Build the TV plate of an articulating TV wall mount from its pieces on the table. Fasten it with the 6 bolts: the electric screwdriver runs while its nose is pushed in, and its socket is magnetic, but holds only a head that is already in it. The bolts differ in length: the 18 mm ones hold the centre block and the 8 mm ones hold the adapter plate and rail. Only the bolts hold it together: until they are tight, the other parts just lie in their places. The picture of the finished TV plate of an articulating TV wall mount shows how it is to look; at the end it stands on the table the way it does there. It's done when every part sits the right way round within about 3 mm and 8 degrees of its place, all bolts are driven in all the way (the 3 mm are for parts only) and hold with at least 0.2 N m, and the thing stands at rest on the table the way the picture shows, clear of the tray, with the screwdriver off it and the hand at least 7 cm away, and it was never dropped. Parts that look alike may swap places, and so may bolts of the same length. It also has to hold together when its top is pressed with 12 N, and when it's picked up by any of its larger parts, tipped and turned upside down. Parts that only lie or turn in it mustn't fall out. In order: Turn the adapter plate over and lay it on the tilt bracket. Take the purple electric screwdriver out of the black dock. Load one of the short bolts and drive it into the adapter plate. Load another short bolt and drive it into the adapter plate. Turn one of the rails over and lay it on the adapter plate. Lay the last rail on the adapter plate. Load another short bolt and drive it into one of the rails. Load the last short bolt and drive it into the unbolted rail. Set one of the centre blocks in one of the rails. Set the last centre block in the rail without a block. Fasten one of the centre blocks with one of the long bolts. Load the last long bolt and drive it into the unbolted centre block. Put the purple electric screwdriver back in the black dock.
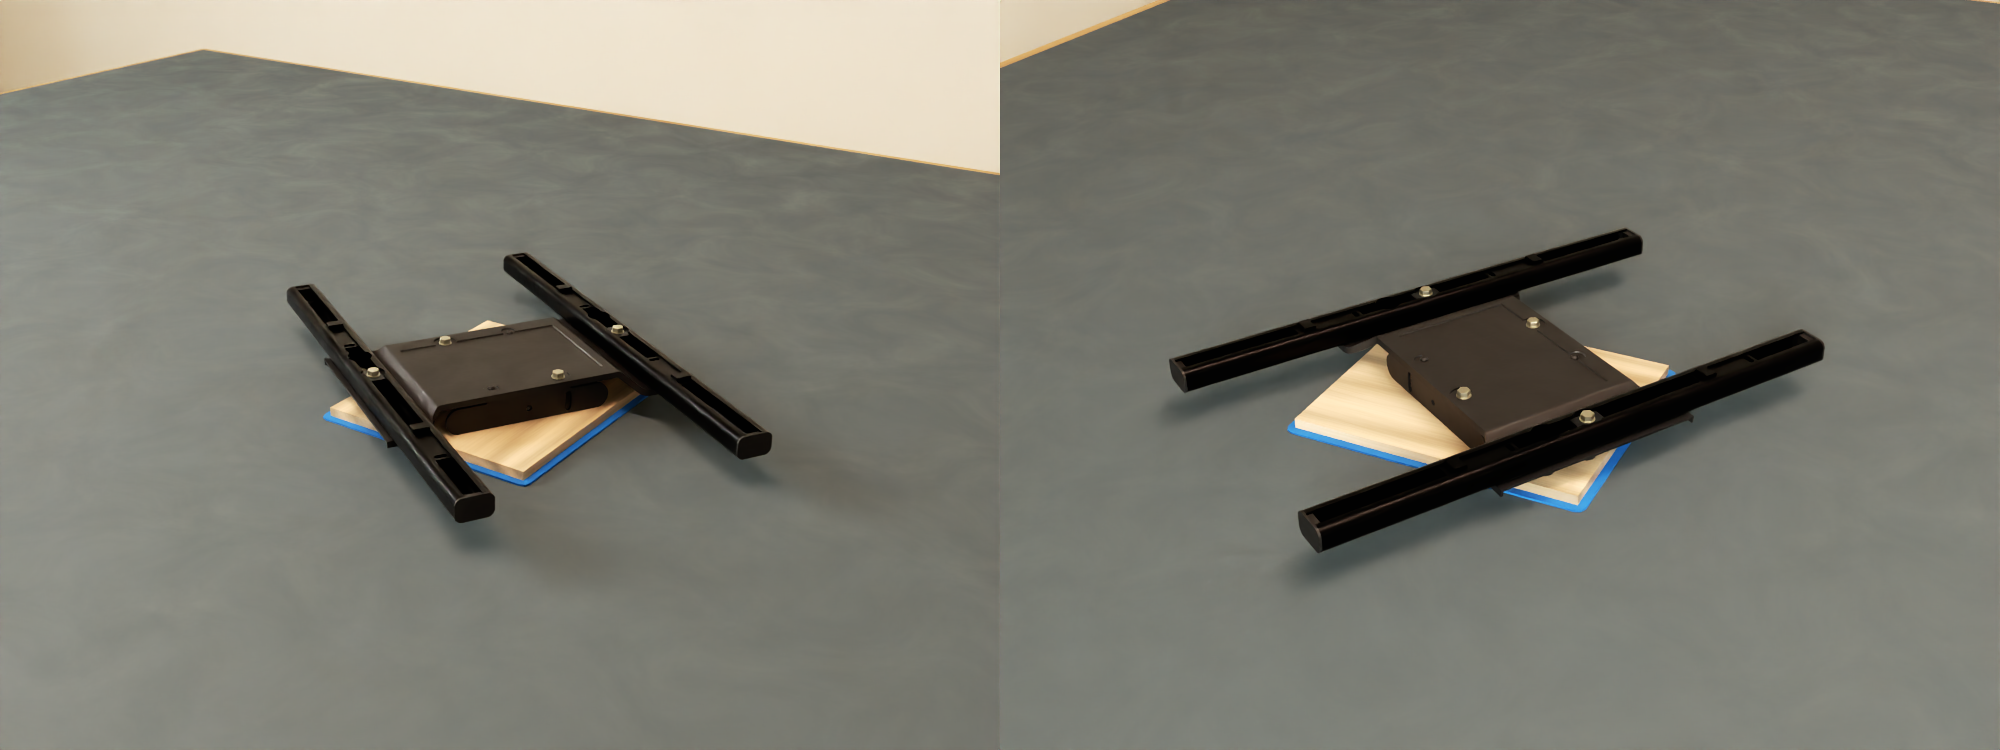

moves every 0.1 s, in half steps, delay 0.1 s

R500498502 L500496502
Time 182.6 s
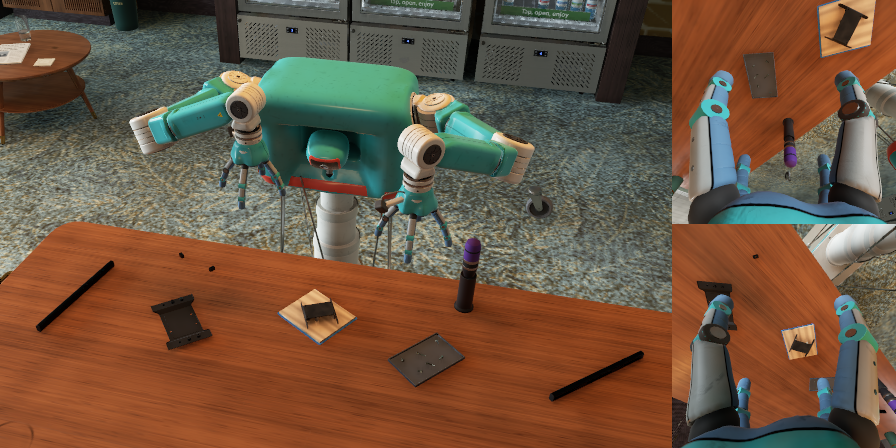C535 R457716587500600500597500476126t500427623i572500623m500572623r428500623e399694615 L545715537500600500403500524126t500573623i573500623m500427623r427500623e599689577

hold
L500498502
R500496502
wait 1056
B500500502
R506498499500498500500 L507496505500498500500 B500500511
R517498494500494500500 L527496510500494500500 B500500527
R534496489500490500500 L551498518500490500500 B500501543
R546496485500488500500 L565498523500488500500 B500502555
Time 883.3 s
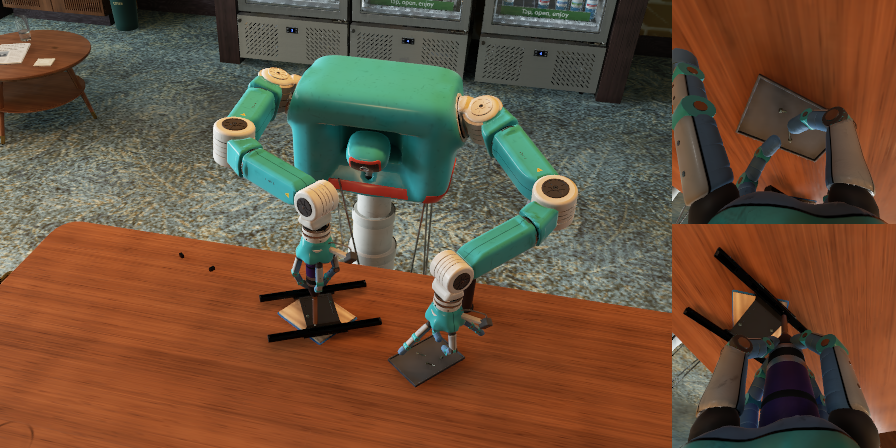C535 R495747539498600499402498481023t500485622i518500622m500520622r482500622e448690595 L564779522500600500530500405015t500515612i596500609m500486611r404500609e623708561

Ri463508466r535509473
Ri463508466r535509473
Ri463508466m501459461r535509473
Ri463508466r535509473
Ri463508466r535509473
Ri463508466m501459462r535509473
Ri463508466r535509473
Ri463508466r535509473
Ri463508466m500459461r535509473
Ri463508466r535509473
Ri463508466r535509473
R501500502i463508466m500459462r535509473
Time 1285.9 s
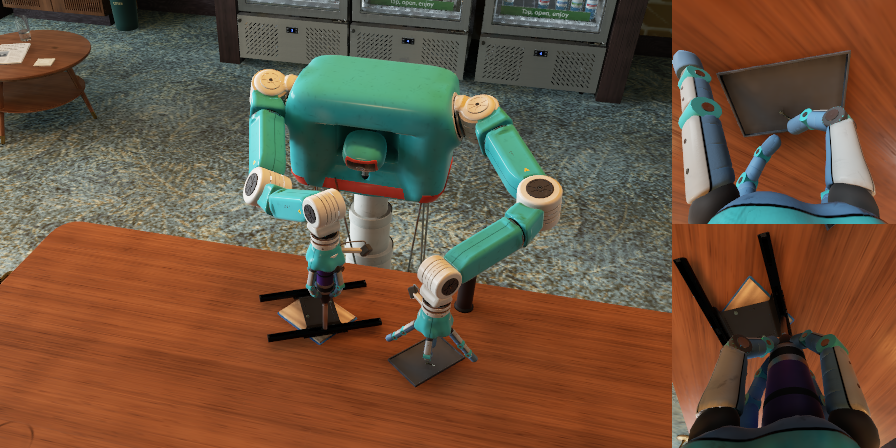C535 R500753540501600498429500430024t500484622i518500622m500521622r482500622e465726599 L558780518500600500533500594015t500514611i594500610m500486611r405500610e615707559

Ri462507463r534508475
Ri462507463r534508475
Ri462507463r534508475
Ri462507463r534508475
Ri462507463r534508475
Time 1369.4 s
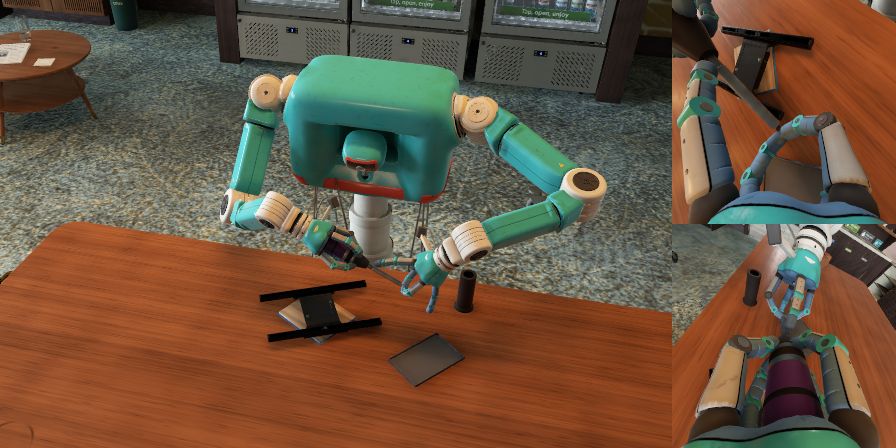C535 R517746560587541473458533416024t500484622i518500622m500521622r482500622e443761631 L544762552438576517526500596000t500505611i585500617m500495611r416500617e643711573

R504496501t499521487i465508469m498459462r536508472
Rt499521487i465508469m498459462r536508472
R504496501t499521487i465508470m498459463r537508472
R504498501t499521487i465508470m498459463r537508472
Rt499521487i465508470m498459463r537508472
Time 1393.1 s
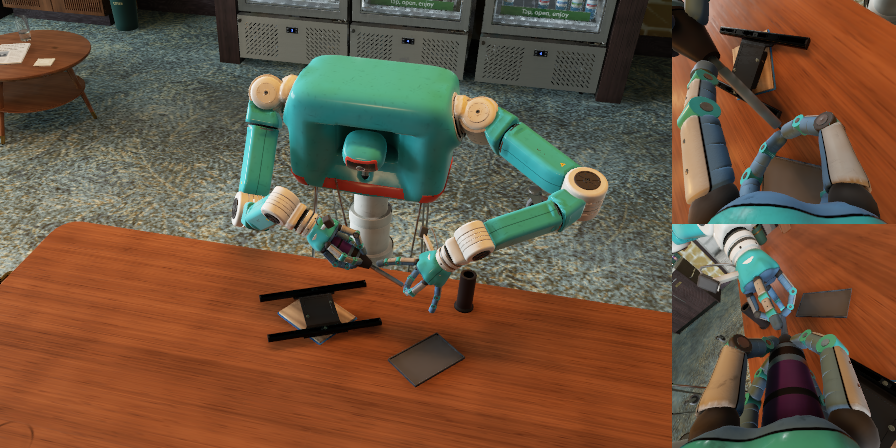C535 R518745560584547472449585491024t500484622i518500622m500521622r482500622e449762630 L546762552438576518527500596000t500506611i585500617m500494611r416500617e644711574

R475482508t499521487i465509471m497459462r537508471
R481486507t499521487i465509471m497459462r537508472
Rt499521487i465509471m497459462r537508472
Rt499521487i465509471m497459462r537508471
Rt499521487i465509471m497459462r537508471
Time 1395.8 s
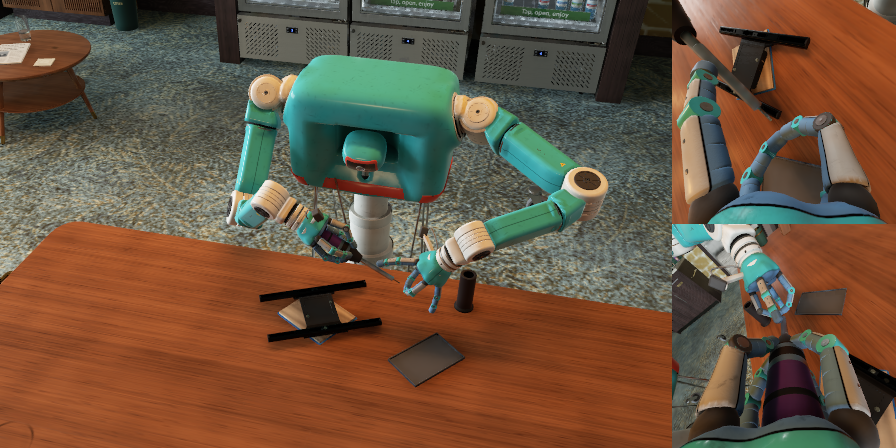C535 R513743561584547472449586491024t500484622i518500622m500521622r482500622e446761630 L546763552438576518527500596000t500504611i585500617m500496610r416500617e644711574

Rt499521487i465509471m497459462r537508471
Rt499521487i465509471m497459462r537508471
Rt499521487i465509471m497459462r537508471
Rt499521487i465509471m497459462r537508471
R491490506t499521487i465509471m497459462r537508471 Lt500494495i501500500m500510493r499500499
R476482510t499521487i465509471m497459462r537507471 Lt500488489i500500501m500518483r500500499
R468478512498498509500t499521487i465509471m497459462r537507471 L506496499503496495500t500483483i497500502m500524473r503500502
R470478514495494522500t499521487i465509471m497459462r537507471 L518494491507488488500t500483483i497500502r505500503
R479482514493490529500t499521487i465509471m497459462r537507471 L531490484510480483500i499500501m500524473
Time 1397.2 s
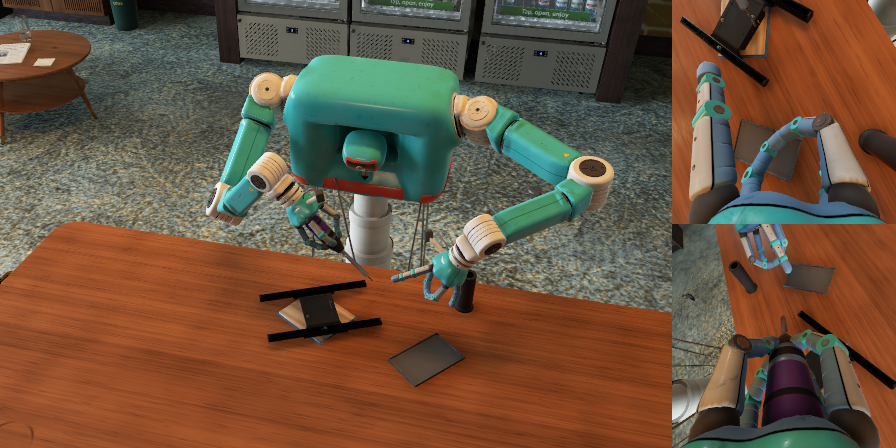C535 R503738566566572477425562478024t500484622i518500622m500521622r482500622e436751621 L557761546452586513499484599000t500503610i583500619m500496610r423500621e646704574

R489488513498486532500t499521487i465509471m497459462r537507471e471446466 L538490480509472479500t500483482
R486488512498484532500t499521487i465509471m497459462r537507471e462434466 L539490482507472480500t500483482m500525471
R486488512498484532500t499521487i465509471m497459462r537507471e467430467 L539488482507472480500
R489486513500484531500t499521487i465509471m497459462r537507471e476430469 L539488482505470480500
R489486513500484531500t499521487i465509471m497459462r537507471e480428472 L541490481505470480500
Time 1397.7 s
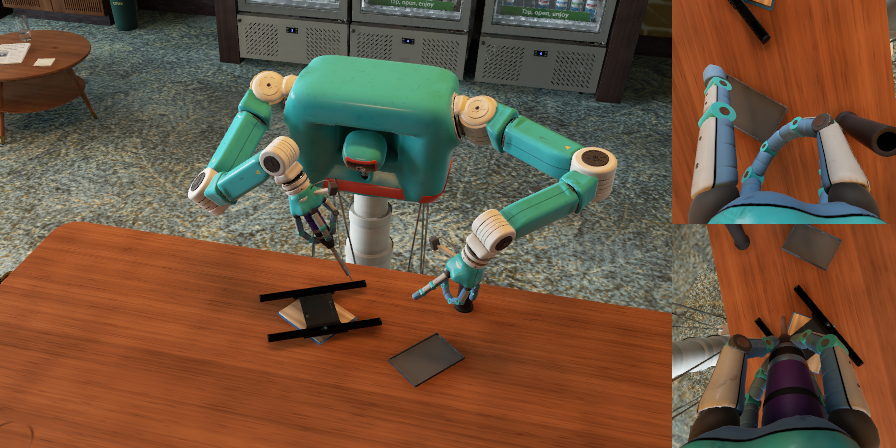C535 R499737570544588484414537465024t500484622i518500622m500521622r482500622e429735612 L568759540466594510470479593000t500503610i580500621m500496610r424500622e646698574

R488486511502482531500t499521487i465509471m497459462r537507471e485428473 L540490479503470481500
R488486511504482530500t499521487i465509471m497459462r537507471e492430475 L538490480503470481500
R489486513504482530500t499521487i465509471m497459462r537507471e496430476 L539492482503470481500
R489488513504482530500t499521487i465509471m497459462r537507471e499430480 L539490482501468481500
R489492513505482530500t499521487i465509471m497459462r537507471e504436483 L539490484499468482500
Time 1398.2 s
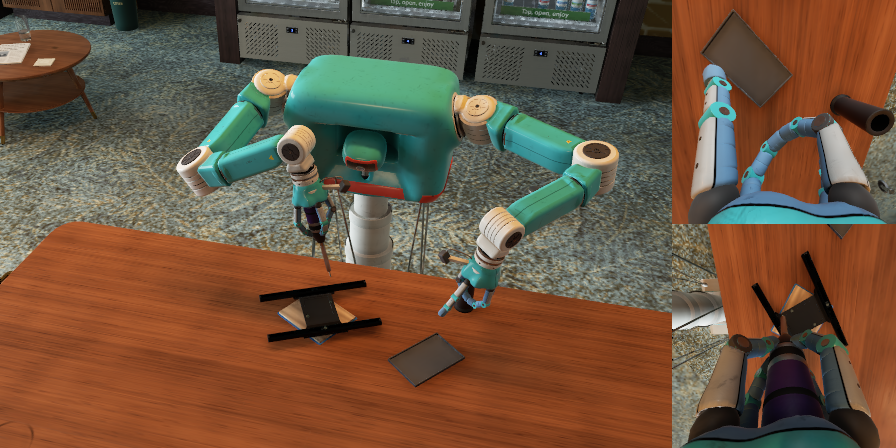C535 R495735573519598491414512451024t500484622i518500622m500521622r482500622e426716605 L579758534482598506441484579000t500503610i580500621m500496610r424500622e647694575

R490504511504484526500t499521487i465509471m497459462r537507471e505446486 L541488481497470482500
R494528508505488519500t499521487i465509471m497459462r537507471e499468494 L540490479497470482500
R495540505503492512500t499521487i465509471m497459462r537507471e496484499 L534490481498470484500
R497540505t499521487i465509471m497459462r537507471e493496504 L530490486497474486500
R499526504t499521487i465509471m497459462r537507471 L523492492498482490500
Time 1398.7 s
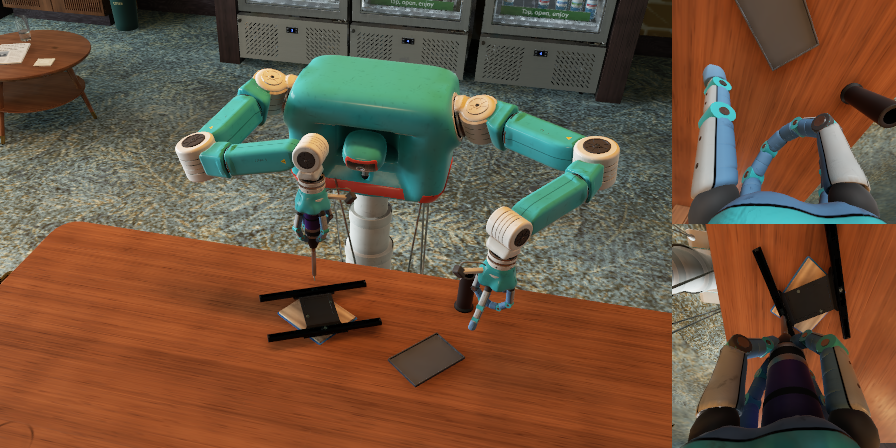C535 R493742575502600496419499441024t500484622i518500622m500521622r482500622e426704602 L590756529497600501419497559000t500503610i580500621m500496610r424500622e647691575

R500508502t499521487i465509471m497459462r537507471 L512494497499492494500
Rt499521487i465509471m497459462r537507471 L502498501500498498500
Rt499521487i465509471m497459462r537507471
Rt499521487i465509471m497459462r537507471
Rt499521487i465509471m497459462r537507471
Rt499521487i465509471m497459462r537507471
Rt499521487i465509471m497459462r537507471
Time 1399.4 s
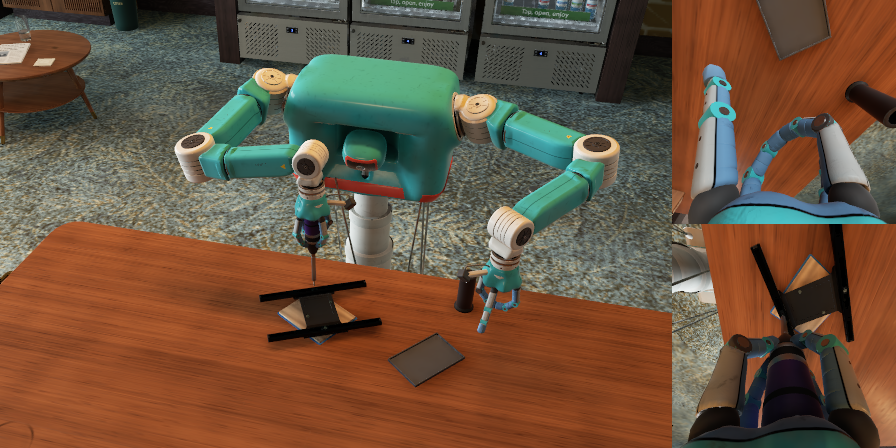C535 R493745575502600496419499441024t500484622i518500622m500521622r482500622e425705603 L592756528500600500416500554000t500503610i580500620m500496610r424500622e646690575

Rt499521487i465509471m497459462r537507471
Rt499521487i465509471m497459462r537507471
Rt499521487i465509471m497459462r537507471
Rt499521487i465509471m497459462r537507472
Rt499521487i465509471m497459462r537507472
Rt499521487i465509471m497459462r537507471
Rt499521487i465509471m497459462r537507471
Rt499521487i465509471m497459462r537507471
Rt499521487i465509471m497459462r537507472
Rt499521487i465509471m497459462r537507472
Rt499521487i465509471m497459462r537507471
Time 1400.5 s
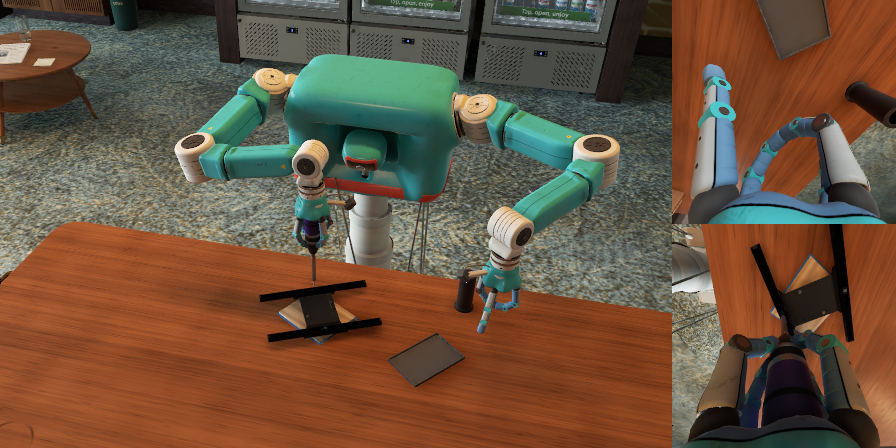C535 R493745575502600496419499441024t500484622i518500622m500521622r482500622e425705603 L592756528500600500416500554000t500503610i580500620m500496610r424500622e646690575

Rt499521487i465509471m497459462r537507471
Rt499521487i465509471m497459462r537507471
Rt499521487i465509471m497459462r537507472
Rt499521487i465509471m497459462r537507472
Rt499521487i465509471m497459462r537507471
Rt499521487i465509471m497459462r537507471
Rt499521487i465509471m497459462r537507471
Rt499521487i465509471m497459462r537507472
Rt499521487i465509471m497459462r537507472
Rt499521487i465509471m497459462r537507471
Rt499521487i465509471m497459462r537507471
Rt499521487i465509471m497459462r537507471
Rt499521487i465509471m497459462r537507472
Rt499521487i465509471m497459462r537507472
Rt499521487i465509471m497459462r537507471
Rt499521487i465509471m497459462r537507471
Rt499521487i465509471m497459462r537507471
Rt499521487i465509471m497459462r537507472
Rt499521487i465509471m497459462r537507472
Rt499521487i465509471m497459462r537507472
Rt499521487i465509471m497459462r537507471
Rt499521487i465509471m497459462r537507471
Rt499521487i465509471m497459462r537507472
Rt499521487i465509471m497459462r537507472
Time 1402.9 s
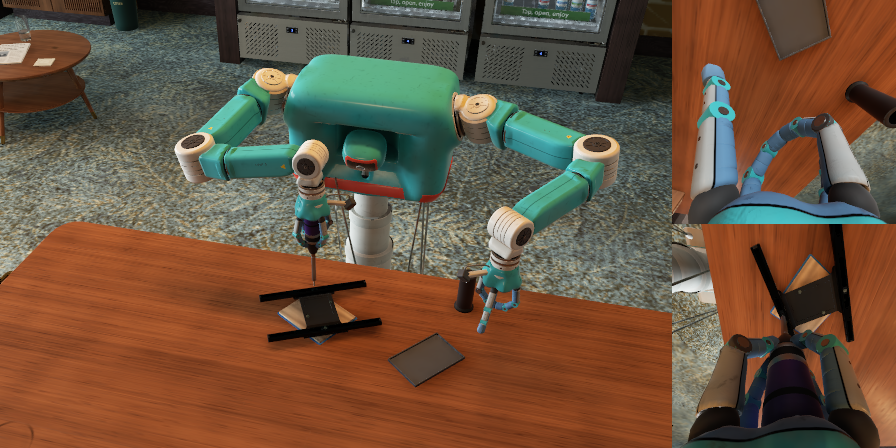C535 R493745575502600496419499441024t500484622i518500622m500521622r482500622e425705603 L592756528500600500416500554000t500503610i581500620m500496610r424500622e646690575

Rt499521487i465509471m497459462r537507472
Rt499521487i465509471m497459462r537507471
Rt499521487i465509471m497459462r537507471
Rt499521487i465509471m497459462r537507472
Rt499521487i465509471m497459462r537507472
Rt499521487i465509471m497459462r537507472
Rt499521487i465509471m497459462r537507471
Rt499521487i465509471m497459462r537507471
Rt499521487i465509471m497459462r537507472
Rt499521487i465509471m497459462r537507472
Rt499521487i465509471m497459462r537507472
Rt499521487i465509471m497459462r537507471
Rt499521487i465509471m497459462r537507471
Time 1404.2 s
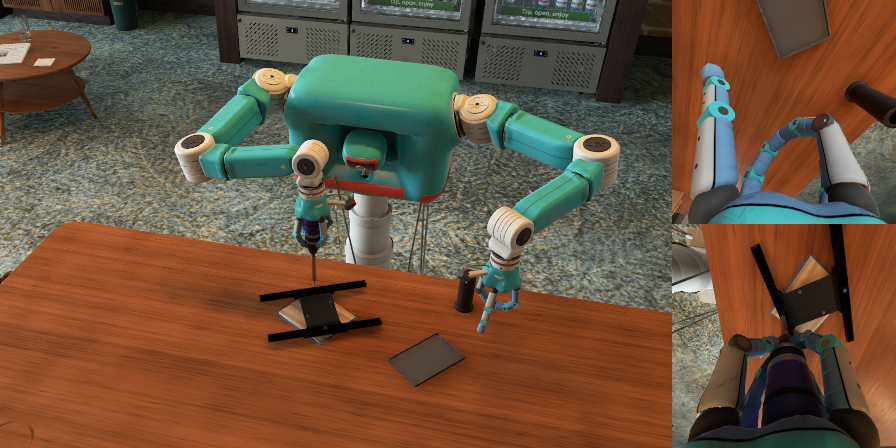C535 R493745575502600496419499441024t500484622i518500622m500521622r482500622e425705603 L592756528500600500416500554000t500503610i581500620m500496610r424500622e646690575

Rt499521487i465509471m497459462r537507472
Rt499521487i465509471m497459462r537507472
Rt499521487i465509471m497459462r537507472
Rt499521487i465509471m497459462r537507471
Rt499521487i465509471m497459462r537507471
Rt499521487i465509471m497459462r537507472
Rt499521487i465509471m497459462r537507472
Rt499521487i465509471m497459462r537507472
Rt499521487i465509471m497459462r537507471
Rt499521487i465509471m497459462r537507471
Rt499521487i465509471m497459462r537507472
R501500504t499521487i465509471m497459462r537507472
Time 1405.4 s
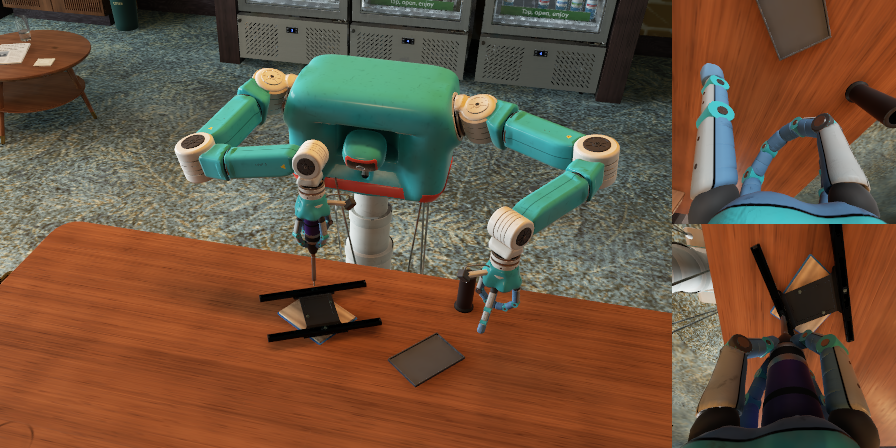C535 R493745575502600496419499441024t500484622i518500622m500521622r482500622e425705603 L592756528500600500416500554000t500503610i582500620m500496610r424500622e646690575

R503506503t499521487i465509471m497459462r537507472
R503506503t499521487i465509471m497459462r537507471
R500500502t499521487i465509471m497459462r537507471
Rt499521487i465509471m497459462r537507472
Rt499521487i465509471m497459462r537507472
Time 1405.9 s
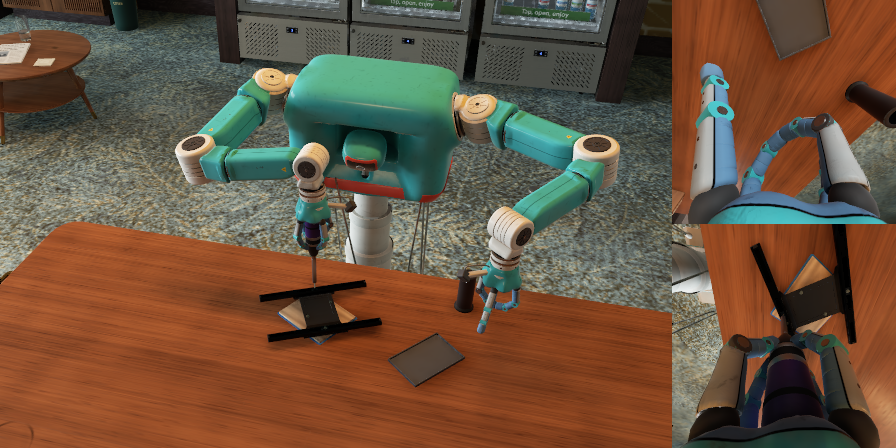C535 R493747575502600496419499441024t500484622i518500622m500521622r482500622e425707603 L592756528500600500416500554000t500503610i582500620m500496610r424500622e646690575

Rt499521487i465509471m497459462r537507472
Rt499521487i465509471m497459462r537507471
Rt499521487i465509471m497459462r537507471
Rt499521487i465509471m497459462r537507472
Rt499521487i465509471m497459462r537507472
Rt499521487i465509471m497459462r537507472
R502494500t499521487i465509471m497459462r537507472
R502496500t499521487i465509471m497459462r537507472
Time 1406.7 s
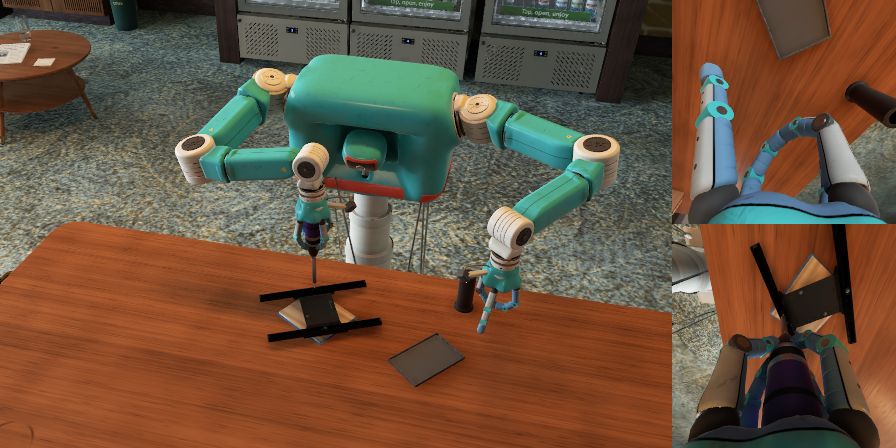C535 R493747575502600496419499441024t500484622i518500622m500521622r482500622e425707603 L592756528500600500416500554000t500503610i582500619m500496610r424500622e646690575

Rt499521487i465509471m497459462r537507471
R500498502t499521487i465509471m497459462r537507471
R500500502t499521487i465509471m497459462r537507472
R500500502t499521487i465509471m497459462r537507472
R500498502t499521487i465509471m497459462r537507472
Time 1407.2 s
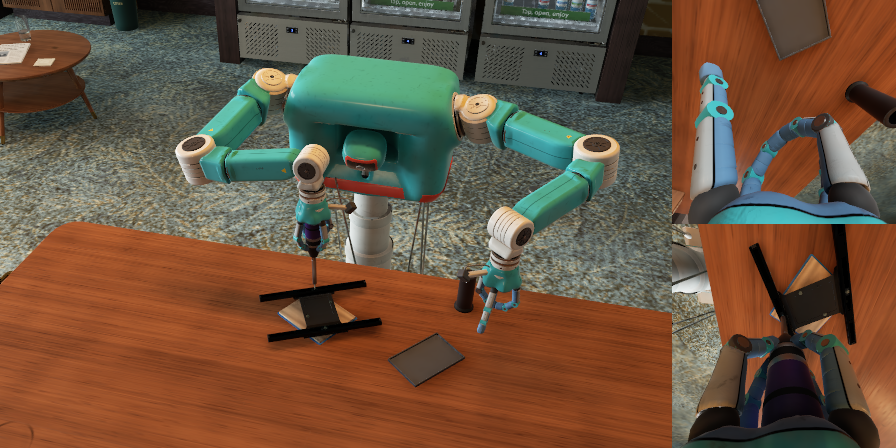C535 R493748575502600496419499441024t500484622i518500622m500521622r482500622e426707603 L592756528500600500416500554000t500503610i582500619m500496610r424500622e646690575

R500498502t499521487i465509471m497459462r537507472
R500500502t499521487i465509471m497459462r537507472
Rt499521487i465509471m497459462r537507472
R500498502t499521487i465509471m497459462r537507472
Rt499521487i465509471m497459462r537507472
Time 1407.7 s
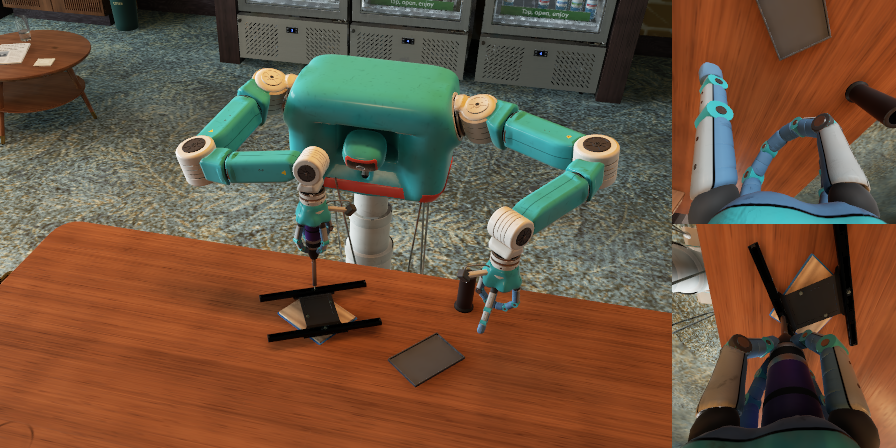C535 R493749575502600496419499441024t500484622i518500622m500521622r482500622e425708603 L592756528500600500416500554000t500503610i582500619m500496610r424500622e646690575

Rt499521487i465509471m497459462r537507472
Rt499521487i465509471m497459462r537507472
Rt499521487i465509471m497459462r537507472
Rt499521487i465509471m497459462r537507472
Rt499521487i465509471m497459462r537507472
Rt499521487i465509471m497459462r537507472
Rt499521487i465509471m497459462r537507472
R499494502t499521487i465509471m497459462r537507472
R497494503t499521487i465509471m497459462r537507471
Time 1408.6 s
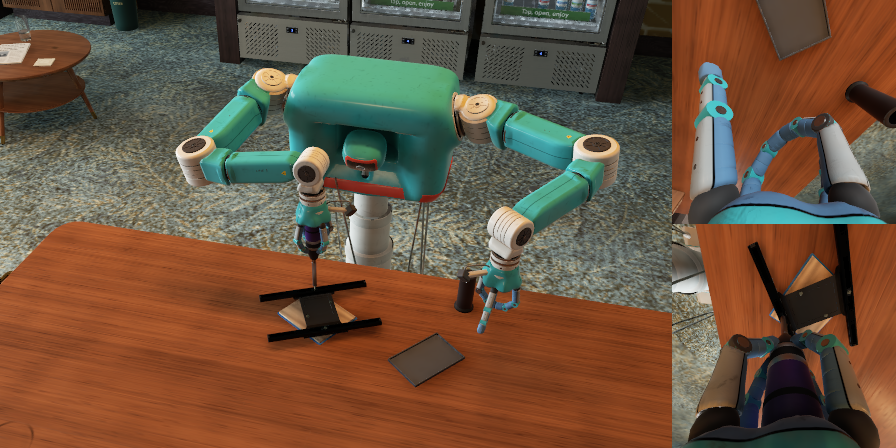C535 R493749575502600496419499441024t500484622i518500622m500521622r482500622e426708603 L592756528500600500416500554000t500503610i583500619m500496610r424500622e646690575

R494496501t499521487i465509471m497459462r537507472
R494498501t499521487i465509471m497459462r537507472
R499498502t499521487i465509471m497459462r537507472
R500498502t499521487i465509471m497459462r537507472
R500500502t499521487i465509471m497459462r537507472
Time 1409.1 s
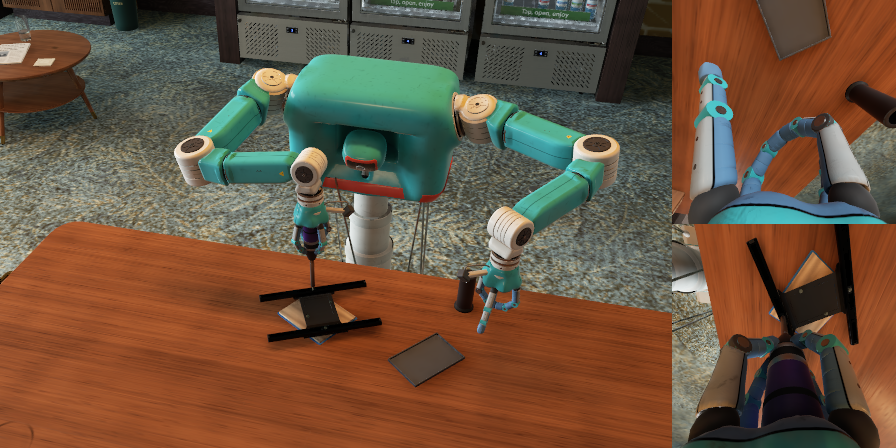C535 R492750575502600496419499441024t500484622i518500622m500521622r482500622e425708604 L592756528500600500416500554000t500503610i583500619m500496610r424500622e646690575

Rt499521487i465509471m497459462r537507472
R500498502t499521487i465509471m497459462r537507472
R500500502t499521487i465509471m497459462r537507472
R500500502t499521487i465509471m497459462r537507471
R500496502t499521487i465509471m497459462r537507471
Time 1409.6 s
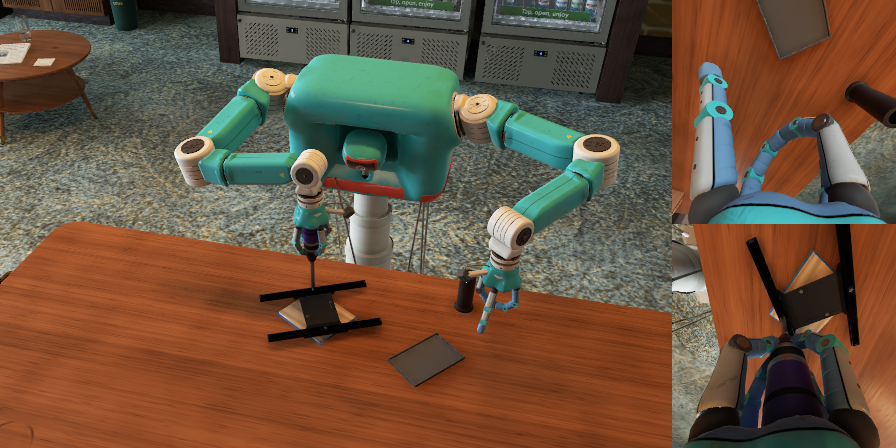C535 R492751575502600496419499441024t500484622i518500622m500521622r482500622e425709604 L592756528500600500416500554000t500503610i583500619m500496610r424500622e646690575

Rt499521487i465509471m497459462r537507472
Rt499521487i465509471m497459462r537507472
Rt499521487i465509471m497459462r537507472
Rt499521487i465509471m497459462r537507471
Rt499521487i465509471m497459462r537507471
Rt499521487i465509471m497459462r537507472
Rt499521487i465509471m497459462r537507472
Rt499521487i465509471m497459462r537507472
Rt499521487i465509471m497459462r537507471
Rt499521487i465509471m497459462r537507471
Rt499521487i465509471m497459462r537507472
Rt499521487i465509471m497459462r537507472
Rt499521487i465509471m497459462r537507472
Rt499521487i465509471m497459462r537507471
R498496500t499521487i465509471m497459462r537507471
Rt499521487i465509471m497459462r537507472
Rt499521487i465509471m497459462r537507472
R500498500t499521487i465509471m497459462r537507472
Rt499521487i465509471m497459462r537507472
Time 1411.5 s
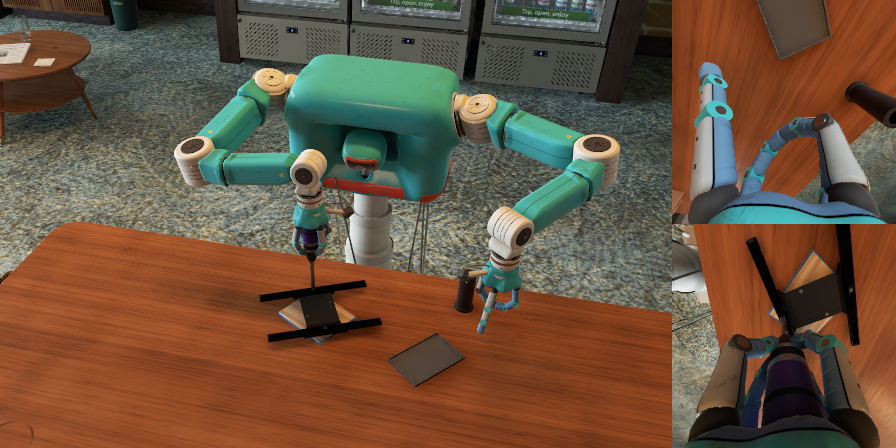C535 R492751574502600496419500441024t500484622i518500622m500521622r482500622e424709604 L592756528500600500416500554000t500503610i583500619m500496610r424500622e646690575

Rt499521487i465509471m497459462r537507471
R500496502t499521487i465509471m497459462r537507471
Rt499521487i465509471m497459462r537507472
R501496504t499521487i465509471m497459462r537507472
Rt499521487i465509471m497459462r537507472
Rt499521487i465509471m497459462r537507472
R500498502t499521487i465509471m497459462r537507472
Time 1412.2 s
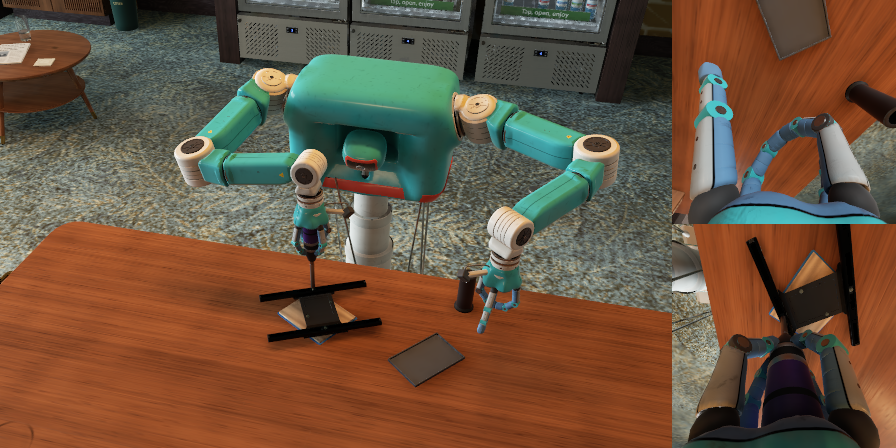C535 R492751575502600496419499441024t500484622i518500622m500521622r482500622e424709604 L592756528500600500416500554000t500503610i583500619m500496610r424500622e646690575

Rt499521487i465509471m497459462r537507472
Rt499521487i465509471m497459462r537507471
Rt499521487i465509471m497459462r537507471
Rt499521487i465509471m497459462r537507472
Rt499521487i465509471m497459462r537507472e509532504
Rt499521487i465509471m497459462r537507472
Rt499521486i465509471m497459462r537507471
Rt499521486i465509471m497459462r537507471 L500498502
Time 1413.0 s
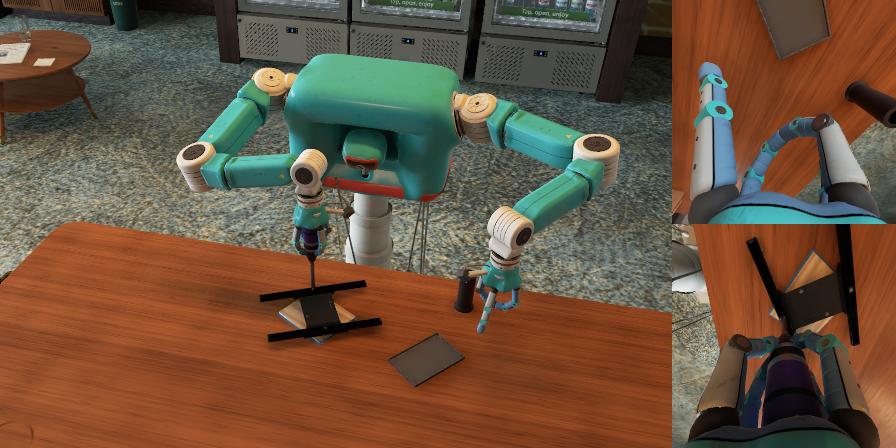C535 R492751575502600496419499441024t500484622i518500622m500521622r482500622e425713605 L592756528500600500416500554000t500503610i583500619m500496610r424500622e646690575

Rt499521487i465509471m497459462r537507472
R500496502t499521487i465509471m497459462r537507472
Rt499521487i465509471m497459462r537507472
R503496503t499521487i465509471m497459462r537507472
Rt499521486i465509471m497459462r537507471
Rt499521487i465509471m497459462r537507472
Rt499521487i465509471m497459462r537507472
R500496502t499521487i465509471m497459462r537507472
Rt499521486i465509471m497459462r537507471
Rt499521486i465509471m497459462r537507471
Rt499521487i465509471m497459462r537507472
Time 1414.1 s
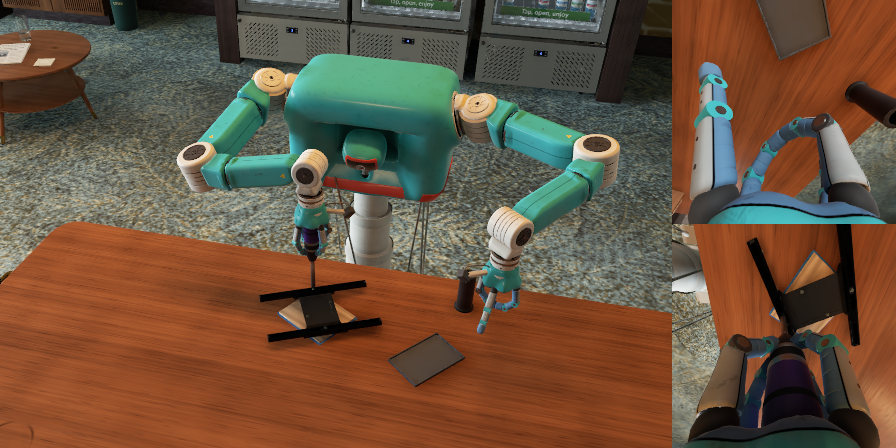C535 R492751575502600496419499441024t500484622i518500622m500521622r482500622e426713605 L592756528500600500416500554000t500503610i583500619m500496610r424500622e646690575

R500498502t499521487i465509471m497459462r537507472
Rt499521487i465509471m497459462r537507472
R500496500t499521486i465509471m497459462r537507471
Rt499521486i465509471m497459462r537507471
Rt499521487i465509471m497459462r537507472
Rt499521487i465509471m497459462r537507472
Rt499521487i465509471m497459462r537507472
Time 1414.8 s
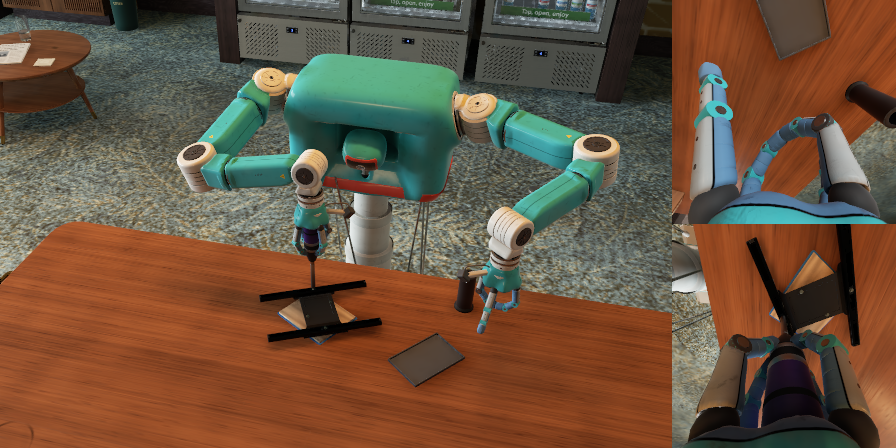C535 R492751575502600496419499441024t500484622i518500622m500521622r482500622e426713605 L592756528500600500416500554000t500503610i583500619m500496610r424500622e646690575

Rt499521486i465509471m497459462r537507471
Rt499521486i465509471m497459462r537507471
Rt499521487i465509471m497459462r537507472
Rt499521487i465509471m497459462r537507472e507526502
Rt499521487i465509471m497459462r537507472
Rt499521486i465509471m497459462r537507471
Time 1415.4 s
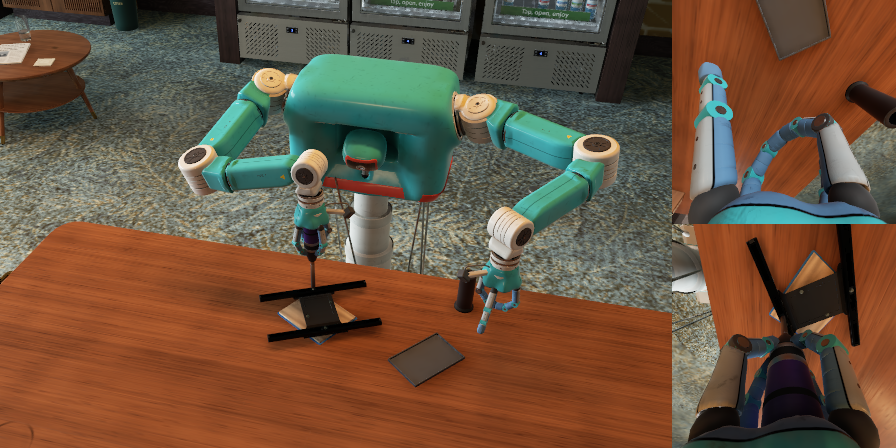C535 R492751575502600496419499441024t500484622i518500622m500521622r482500622e426715605 L592756528500600500416500554000t500503610i583500619m500496610r424500622e646690575

Rt499521486i465509471m497459462r537507471
R500498502t499521487i465509471m497459462r537507472
R500502502t499521487i465509471m497459462r537507472
R500504502t499521486i465509471m497459462r537507471
Rt499521486i465509471m497459462r537507471
Rt499521486i465509471m497459462r537507471
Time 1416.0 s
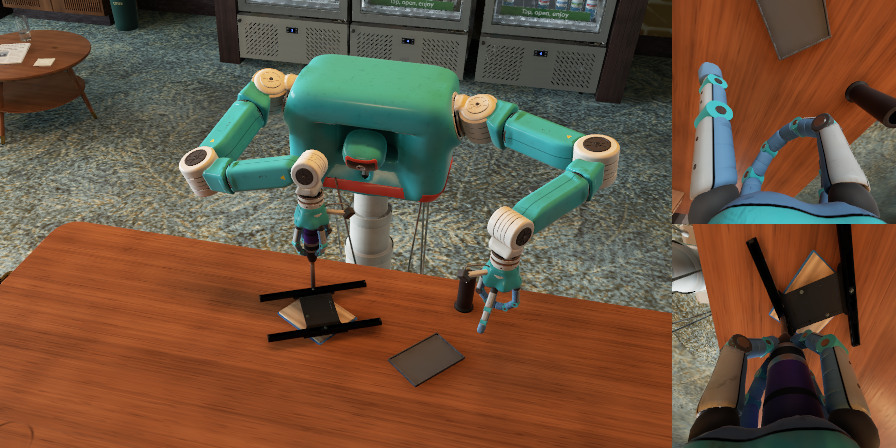C535 R492751575502600496419499441024t500484622i518500622m500521622r482500622e427716605 L592756528500600500416500554000t500503610i583500619m500496610r424500622e647690575

R500504502t499521487i465509471m497459462r537507472
Rt499521487i465509471m497459462r537507472
Rt499521487i465509471m497459462r537507471
R500504500t499521487i465509471m497459462r537507471
Rt499521487i465509471m497459462r537507472
Rt499521487i465509471m497459462r537507472
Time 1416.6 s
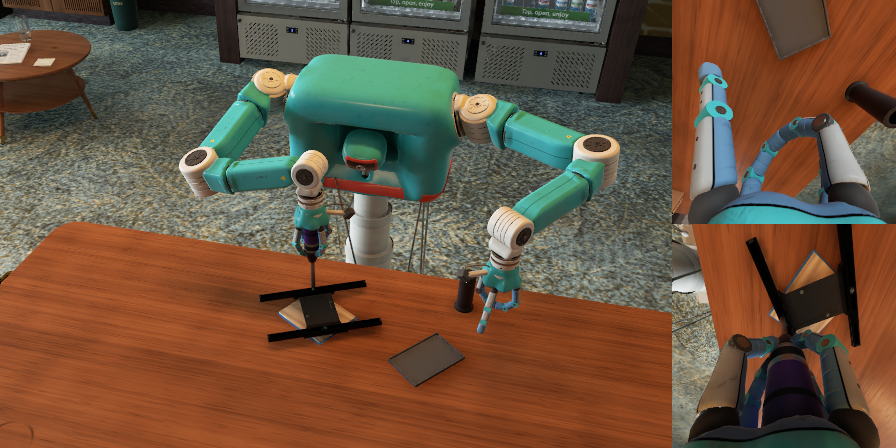C535 R492752575502600496419499441024t500484622i518500622m500521622r482500622e427716605 L592756528500600500416500554000t500503610i583500619m500496610r424500622e646690575

R499504502t499521487i465509471m497459462r537507472
Rt499521487i465509471m497459462r537507472
R500504502t499521487i465509471m497459462r537507471
Rt499521487i465509471m497459462r537507471
R500506502t499521487i465509471m497459462r537507472
